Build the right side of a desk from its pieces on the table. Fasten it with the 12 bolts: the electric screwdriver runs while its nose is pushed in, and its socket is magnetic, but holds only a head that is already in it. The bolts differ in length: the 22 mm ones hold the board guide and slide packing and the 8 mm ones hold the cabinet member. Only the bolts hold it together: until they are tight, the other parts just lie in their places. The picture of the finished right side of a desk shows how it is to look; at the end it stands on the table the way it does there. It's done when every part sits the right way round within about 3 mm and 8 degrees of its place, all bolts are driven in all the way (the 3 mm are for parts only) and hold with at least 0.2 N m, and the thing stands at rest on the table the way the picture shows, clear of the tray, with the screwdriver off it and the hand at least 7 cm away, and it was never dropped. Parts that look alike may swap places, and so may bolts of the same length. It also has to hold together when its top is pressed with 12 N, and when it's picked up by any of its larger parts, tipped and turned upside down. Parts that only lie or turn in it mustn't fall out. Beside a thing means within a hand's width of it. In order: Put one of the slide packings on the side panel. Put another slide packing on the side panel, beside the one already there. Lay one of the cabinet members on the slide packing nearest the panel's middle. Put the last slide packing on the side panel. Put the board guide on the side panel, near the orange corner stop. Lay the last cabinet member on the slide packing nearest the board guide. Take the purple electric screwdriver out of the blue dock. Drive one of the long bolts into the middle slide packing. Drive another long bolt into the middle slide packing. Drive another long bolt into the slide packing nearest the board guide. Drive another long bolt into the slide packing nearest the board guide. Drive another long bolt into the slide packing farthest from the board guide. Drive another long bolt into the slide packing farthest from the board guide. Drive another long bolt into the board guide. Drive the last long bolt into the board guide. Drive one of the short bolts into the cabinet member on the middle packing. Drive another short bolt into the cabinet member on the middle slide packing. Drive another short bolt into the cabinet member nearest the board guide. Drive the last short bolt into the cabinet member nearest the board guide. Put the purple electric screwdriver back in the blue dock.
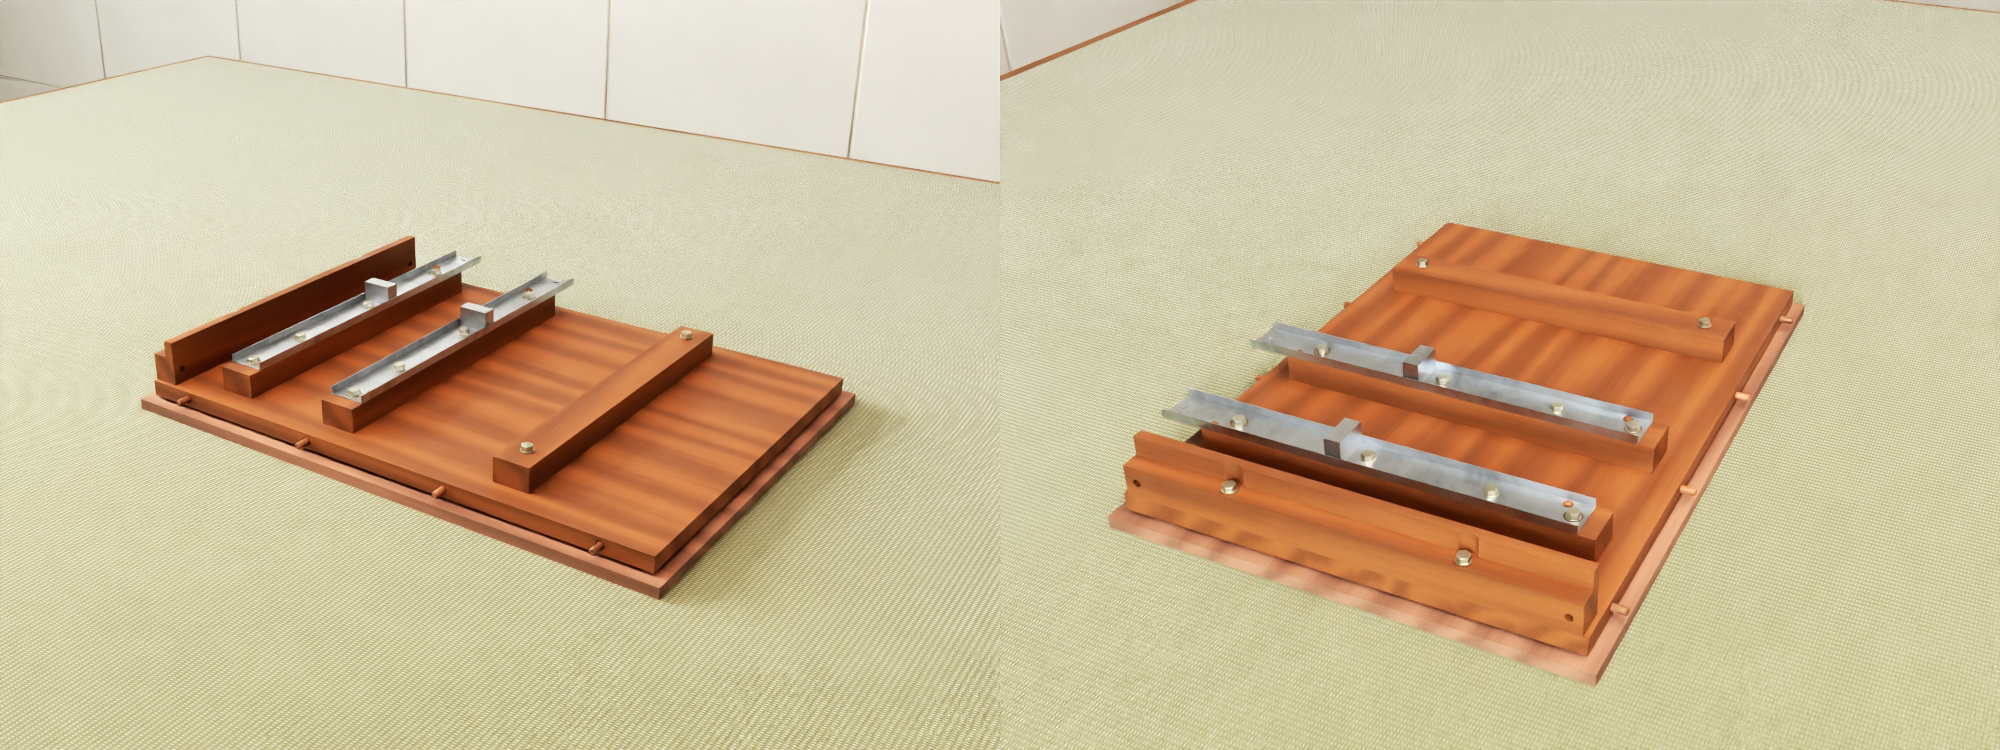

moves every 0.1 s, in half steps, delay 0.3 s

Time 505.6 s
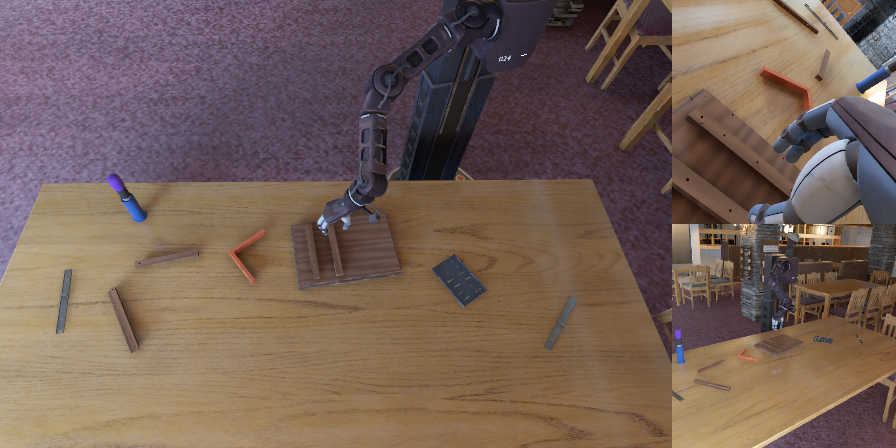C559 R501764404501600499402501482044t512511604i520568606m505568605r491534555l482533550e534690470

hold
B501500502
B502498509
B505496521
B509494533
B512492544
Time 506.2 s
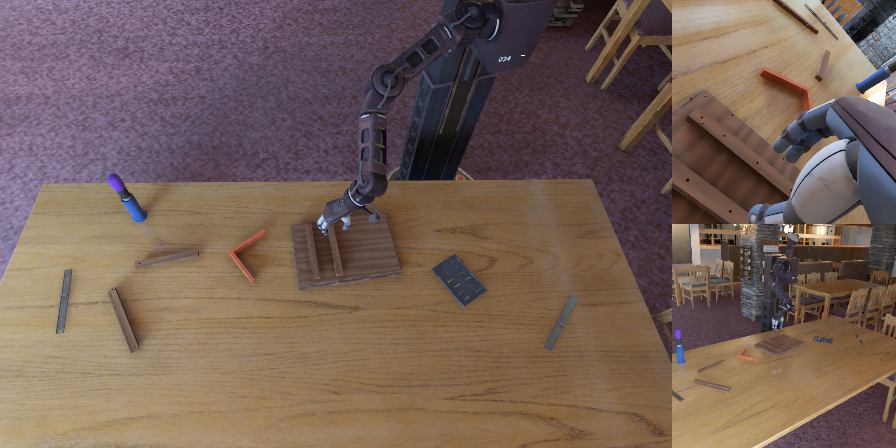C559 R502764403501600499402501481044t512511604i520568606m505568605r491534555l482533550e535690469

B514489554
B516488563
B519487570
B520487575
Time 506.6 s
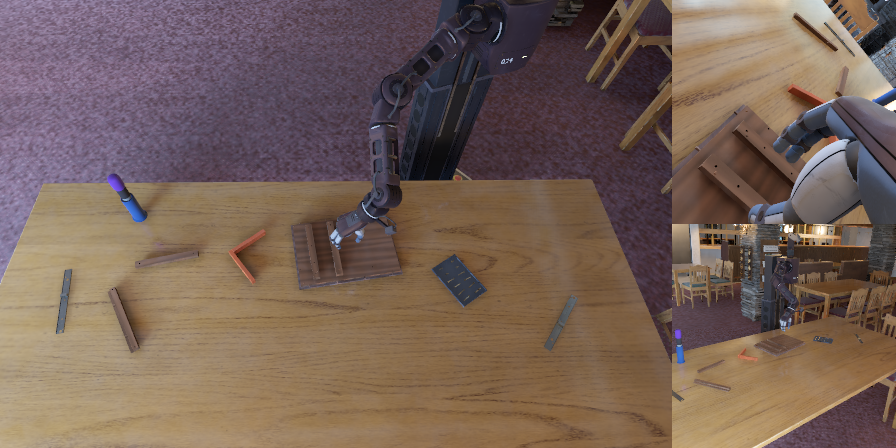C559 R516764386501600499404501471044t512511604i520568606m505568605r491534555l482533550e543690453

B521486578
B522486581
B521486580
B521486578
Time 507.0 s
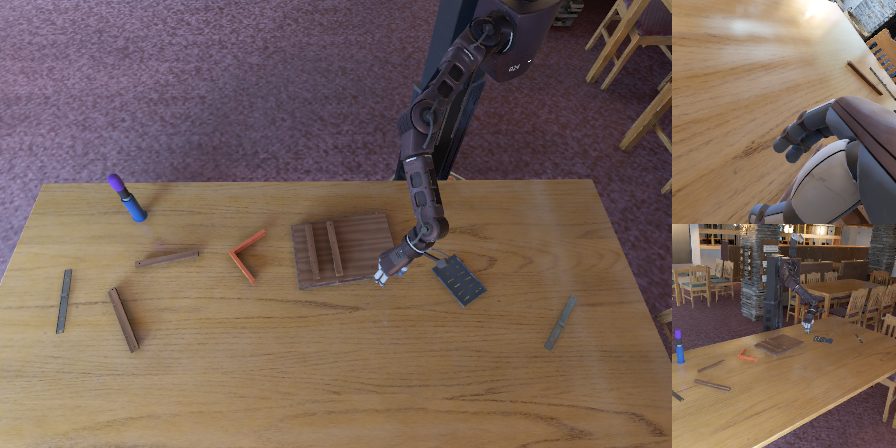C559 R549764357501600499412501452044t512511604i520568606m505568605r491534555l482533550e563690427

B520487574
B518488569
B516489561
B514490552
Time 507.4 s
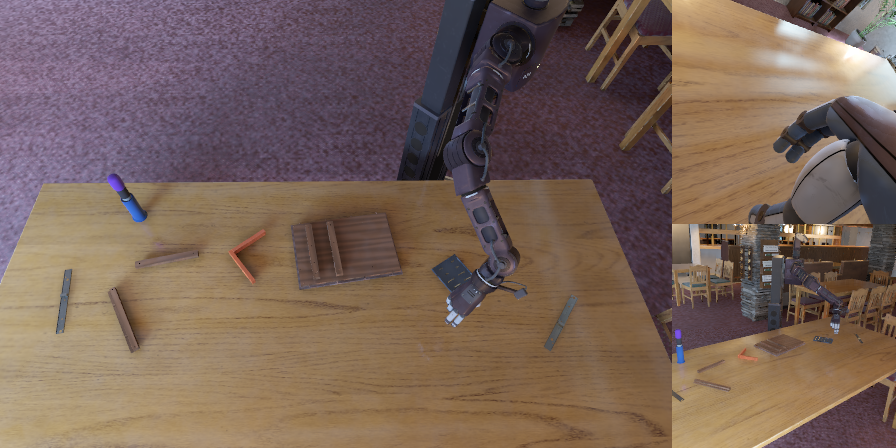C559 R593764334501600500426501433044t512511604i520568606m505568605r491534555l482533550e589690405

B511492543
B508494532
B505496520
B502498509
